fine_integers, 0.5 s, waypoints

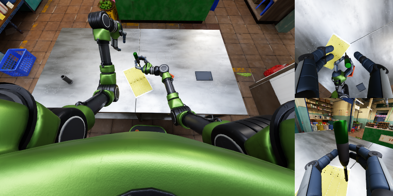R 664 112 918, 73 68 -8, 68 -72 16, 23, tips 0 -21 145, 12 18 145, -12 19 146. L 676 219 1048, 16 0 -99, 86 -49 14, 50, tips 0 34 145, 12 -33 146, -12 -33 146. Base. Camera 91 4 1576, 36 2 -93, 6 -100 0
66395,11158,91766,-18557,-9070,-18190,2293,0,-2143,14489,1152,1850,14547,-1151,1870,14581,67591,21858,104777,26427,15377,2151,4980,0,3394,14532,1152,-3301,14625,-1152,-3290,14641,0,0,0

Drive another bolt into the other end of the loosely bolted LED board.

66652,20456,91605,-18061,-6906,-18174,816,0,34,13596,1152,148,13898,-1152,272,13984,67595,21882,104770,26422,15373,2144,4986,0,3377,14492,1152,-3330,14628,-1151,-3210,14659,1,0,-1
